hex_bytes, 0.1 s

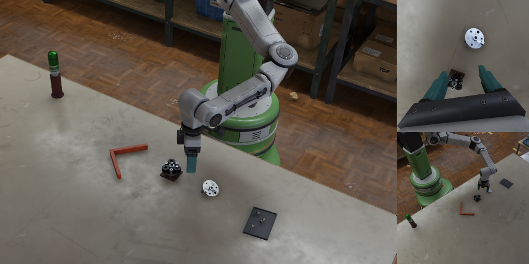R 35 1253 1404, 0 100 0, 6 0 -100, 72. Base. Camera 1349, 3 63 78, 100 -5 0

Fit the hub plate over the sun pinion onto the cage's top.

81B8177FD7FF8016453C6800800800
